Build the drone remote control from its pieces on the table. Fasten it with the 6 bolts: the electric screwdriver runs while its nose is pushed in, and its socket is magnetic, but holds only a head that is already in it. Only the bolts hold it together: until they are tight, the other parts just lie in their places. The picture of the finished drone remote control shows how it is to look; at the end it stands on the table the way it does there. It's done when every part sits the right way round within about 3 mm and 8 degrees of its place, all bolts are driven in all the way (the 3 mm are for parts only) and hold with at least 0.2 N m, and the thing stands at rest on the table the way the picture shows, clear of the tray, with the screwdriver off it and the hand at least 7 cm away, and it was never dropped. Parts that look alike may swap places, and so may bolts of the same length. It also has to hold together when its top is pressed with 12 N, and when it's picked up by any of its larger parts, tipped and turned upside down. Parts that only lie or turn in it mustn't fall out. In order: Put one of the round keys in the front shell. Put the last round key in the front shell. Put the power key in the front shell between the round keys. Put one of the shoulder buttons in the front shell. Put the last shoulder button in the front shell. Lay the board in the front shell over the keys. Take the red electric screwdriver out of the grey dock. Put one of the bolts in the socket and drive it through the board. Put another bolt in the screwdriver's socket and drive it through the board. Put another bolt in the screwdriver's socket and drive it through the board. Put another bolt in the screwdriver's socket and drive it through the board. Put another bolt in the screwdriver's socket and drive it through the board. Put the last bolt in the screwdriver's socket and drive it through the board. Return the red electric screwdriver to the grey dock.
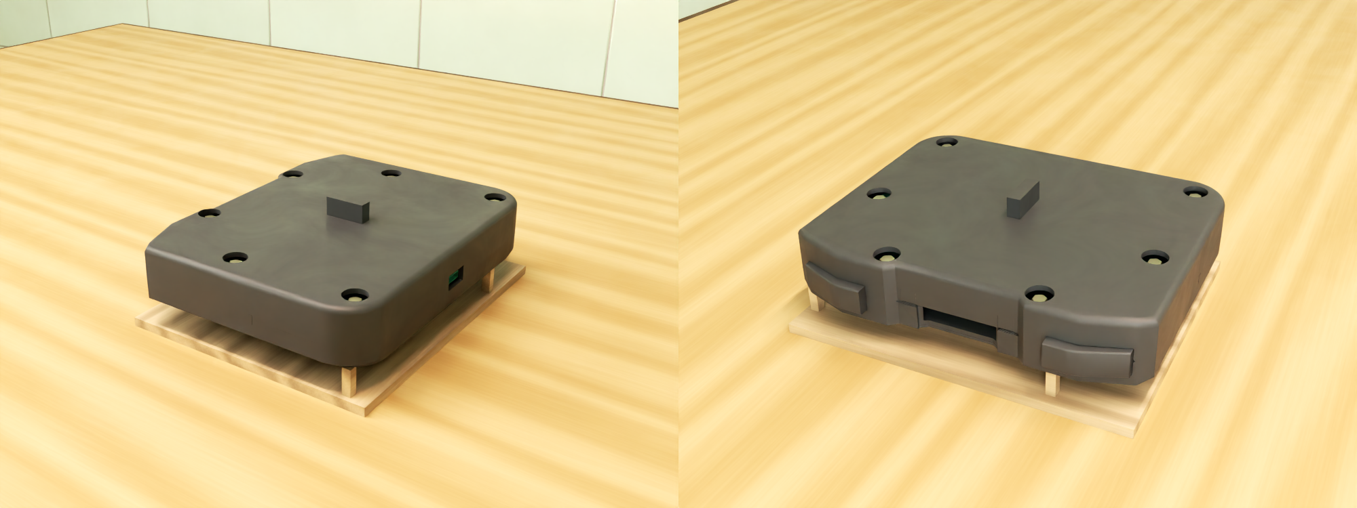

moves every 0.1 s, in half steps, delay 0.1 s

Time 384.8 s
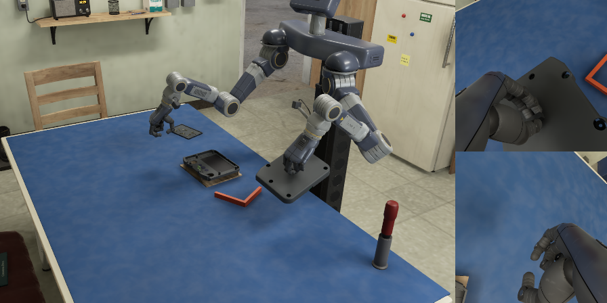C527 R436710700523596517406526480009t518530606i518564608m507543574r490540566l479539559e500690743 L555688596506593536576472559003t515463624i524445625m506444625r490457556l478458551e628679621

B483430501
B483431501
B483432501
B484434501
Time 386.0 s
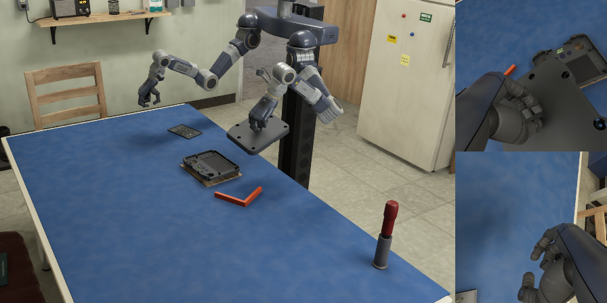C527 R411710779523596517406527480009t518530606i518564608m507543574r490540566l479539559e475690822 L531688676506593536575472559003t515463624i524445625m506444625r490457556l478458551e604679701

B492469500
B493474500
B495479500
B497485500
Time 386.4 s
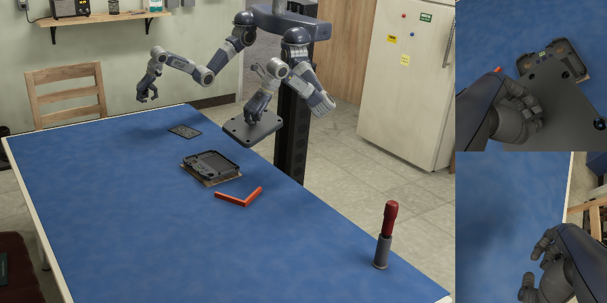C527 R407710793523596517406526480009t518530606i518564608m507543574r490540566l479539559e471690836 L527688690506593536575472560003t515463624i524445625m506444625r490457556l478458551e599679715

B498491500
hold
hold
hold
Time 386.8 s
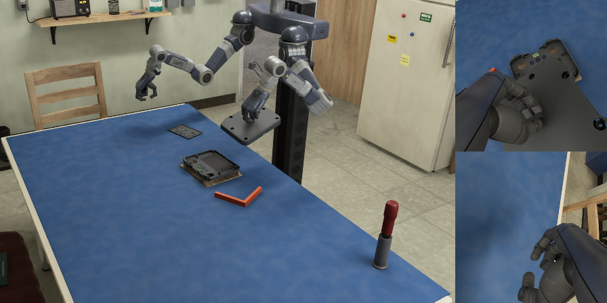C527 R406710798523596517406527480009t518530606i518564608m507543574r490540566l479539559e469690840 L525688694506593536575472560003t515463624i524445625m506444625r490457556l478458551e598679719

hold
Lt503485494
hold
hold
